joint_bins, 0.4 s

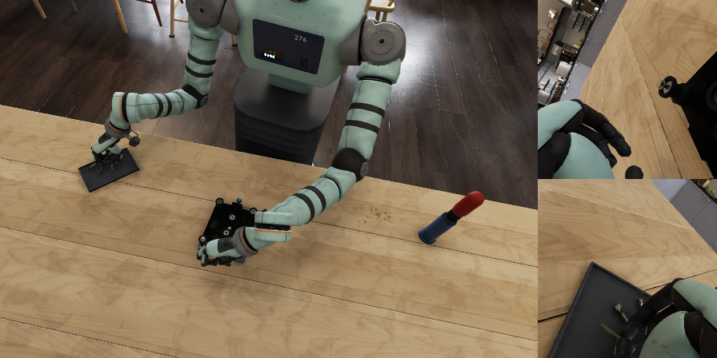R joints 18 9 20 116 25 -113 76, 471 -401 777, 10 8 -99, 59 -81 0, 0, tips 15 34 90, 16 45 91, 6 37 54. L joints 59 14 -20 66 70 -70 -28, 654 13 817, 30 -8 -95, -33 93 -18, 5, tips 14 -27 90, 15 -53 91, 5 -36 62. Torso joints 191. Base. Camera 846 158 1554, -53 -12 -84, -32 94 7

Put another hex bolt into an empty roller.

129 133 126 130 135 121 135 0 128 128 129 128 128 128 128 128 128 128 128 128 128 128 128 128 16 128 128 128 128 128 128 128 128 128 128 128 128 128
